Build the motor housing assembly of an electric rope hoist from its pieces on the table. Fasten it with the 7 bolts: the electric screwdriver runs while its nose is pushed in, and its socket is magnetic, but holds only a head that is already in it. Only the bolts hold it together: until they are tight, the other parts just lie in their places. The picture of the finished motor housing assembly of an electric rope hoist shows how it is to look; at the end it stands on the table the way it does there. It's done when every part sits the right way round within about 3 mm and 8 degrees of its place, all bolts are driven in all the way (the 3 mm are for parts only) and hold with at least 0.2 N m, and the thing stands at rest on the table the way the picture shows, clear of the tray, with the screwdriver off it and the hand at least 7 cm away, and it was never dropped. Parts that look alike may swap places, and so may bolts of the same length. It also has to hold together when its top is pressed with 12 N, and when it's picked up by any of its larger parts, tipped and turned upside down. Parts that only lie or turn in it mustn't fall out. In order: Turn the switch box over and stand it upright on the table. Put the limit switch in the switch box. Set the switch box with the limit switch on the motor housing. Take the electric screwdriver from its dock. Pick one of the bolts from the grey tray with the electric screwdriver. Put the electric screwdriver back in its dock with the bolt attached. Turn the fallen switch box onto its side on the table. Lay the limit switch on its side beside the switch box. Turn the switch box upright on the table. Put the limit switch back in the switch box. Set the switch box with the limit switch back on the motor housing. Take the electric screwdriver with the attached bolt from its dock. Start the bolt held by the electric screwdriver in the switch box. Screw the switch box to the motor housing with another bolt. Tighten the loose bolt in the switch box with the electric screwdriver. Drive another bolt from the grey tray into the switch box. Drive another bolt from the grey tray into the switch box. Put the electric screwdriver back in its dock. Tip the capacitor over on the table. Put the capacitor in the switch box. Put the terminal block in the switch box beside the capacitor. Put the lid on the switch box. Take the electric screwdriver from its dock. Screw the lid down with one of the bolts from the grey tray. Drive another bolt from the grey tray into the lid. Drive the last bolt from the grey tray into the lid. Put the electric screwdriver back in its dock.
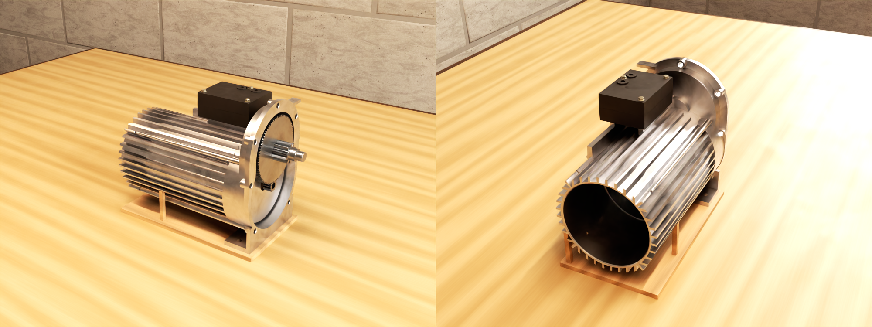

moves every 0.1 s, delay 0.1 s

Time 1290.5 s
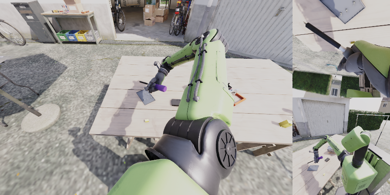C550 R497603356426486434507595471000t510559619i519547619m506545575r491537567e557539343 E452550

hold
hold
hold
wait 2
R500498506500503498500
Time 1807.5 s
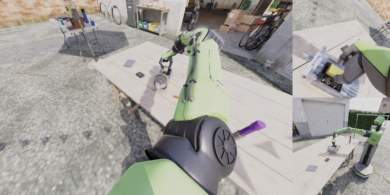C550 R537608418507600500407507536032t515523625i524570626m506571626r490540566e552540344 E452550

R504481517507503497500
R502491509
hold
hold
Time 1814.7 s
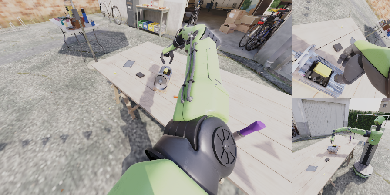C550 R539601424511599507409507540033t515523625i524570626m506570625r490540566e550539345 E452550

Rt500471499i495526499m499476463
Rt500473497i495524496m500485461
Ri497514497m500496476
Ri496506498m501498490
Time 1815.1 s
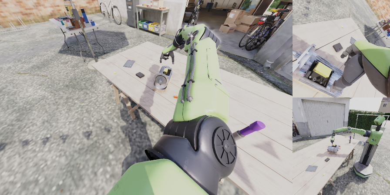C550 R539601424511599507409507540062t515495625i519600626m505545588r490540566e550539345 E452550

Rm501499494
Rm501500495
hold
B502500500
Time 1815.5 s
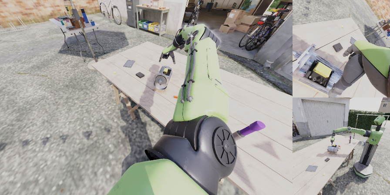C550 R539601424511599507409507540072t515488623i516606624m506543575r490540566e550539345 E452550

B508500501
R497500500 B518500503
R493500502 B528500505
R491501503500499499500 B537500507
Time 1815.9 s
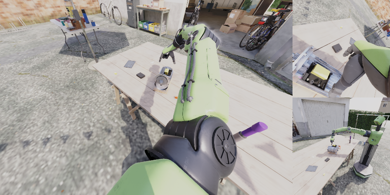C550 R538601425510599507409507540072t515488623i515606624m506544574r490540566e549539346 E452550

R492501501 B545500508
R494500500 B552500509
R495500501 B557501510
R495500501 B562501511
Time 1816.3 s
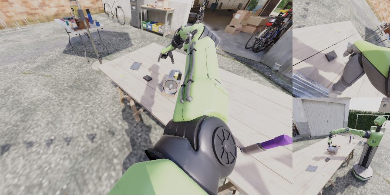C550 R536601425511599507408507539072t515488623i515606624m506544574r490540566e548538346 E452550

R496499500 B566501510
R499500500 B567501510
R500500500 B567501511
B566501510
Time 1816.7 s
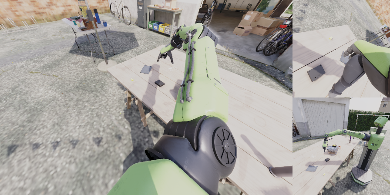C550 R535601424511599507408507539072t515488623i515606624m506544574r490540566e548538345 E452550

B563501510
R501499499 B559501509
R502499499 B553500508
R504500499 B546500506
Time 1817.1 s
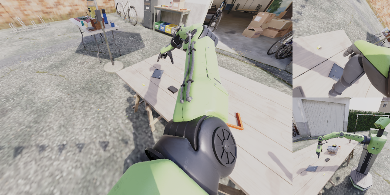C550 R536601424511599507408508539072t515488623i515606624m506544574r490540566e548538345 E452550

R505499498 B538500507
B529500506
R503499498 B520500504
R506498498 B510500502
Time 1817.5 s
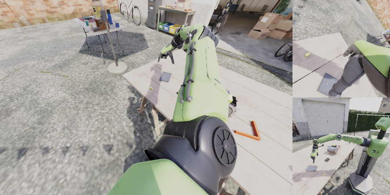C550 R537601424511599507408508539072t515488623i515606624m506544574r490540566e549538345 E452550

R507499498500501500500
R506499498
R504499499
R501500500
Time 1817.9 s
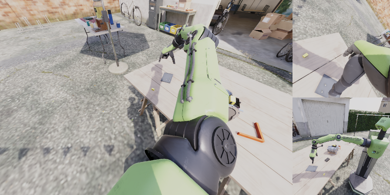C550 R538601424511599507409508540072t515488623i515606624m506544574r490540566e549539345 E452550

hold
hold
hold
hold
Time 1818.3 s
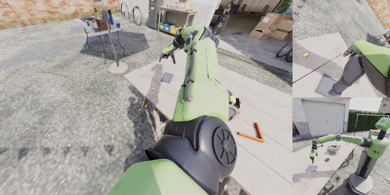C550 R539601424511599507409508540072t515488623i515606624m506544574r490540566e549539345 E452550

hold
hold
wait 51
R500499500
R500494500e500494500
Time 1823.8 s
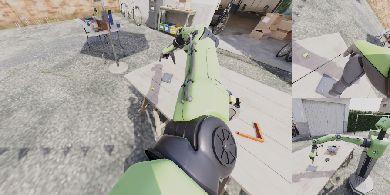C550 R539601424511599507409508540072t515488623i515606624m506544574r490540566e549539345 E452550

R500486500e500486500
R499478499e500478500
R499475499e500474500
R500475499e501474500
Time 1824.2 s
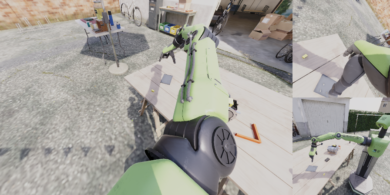C550 R539600424511599507409508540072t515488623i515606624m506544574r490540566e549540345 E452550

R500479499e501477500
R500486500e501483500
hold
hold
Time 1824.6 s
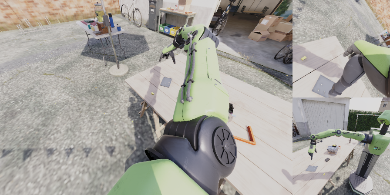C550 R539601424511599507409508540072t515488623i515606624m506544574r490540566e549539345 E452550

R500500500
hold
hold
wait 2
R501503500501501501500t500513502i500486502
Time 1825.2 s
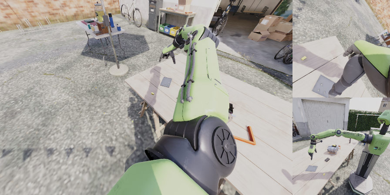C550 R539601424511599507409508540072t515488623i515606624m506544574r490540566e549539345 E452550

R502509501503502504500t500516502i500482502
R503515500505504506500t500514501i500485501
R503520500506506509500t500509500i500489500
R500522499507507510500t500509500i500489500
